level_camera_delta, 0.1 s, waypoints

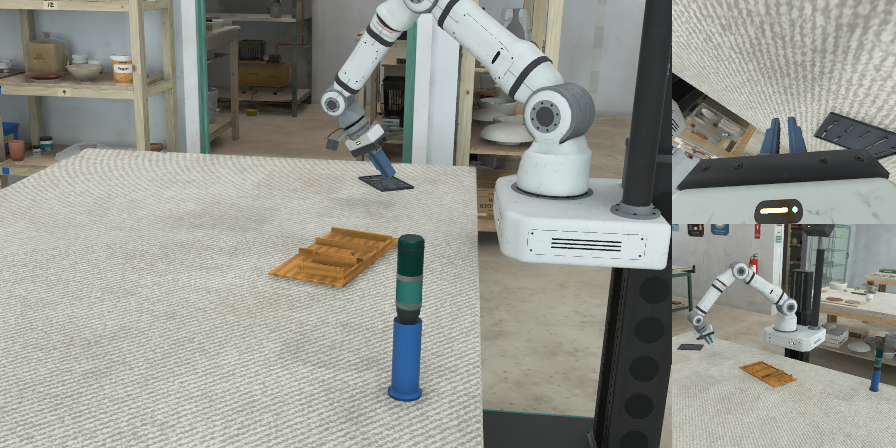R 138 506 2075, 58 81 -2, -51 38 77, 11. Base. Camera 1335, 0 30 95, 100 -1 0

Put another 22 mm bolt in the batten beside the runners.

R505512549527506488500 B500500500
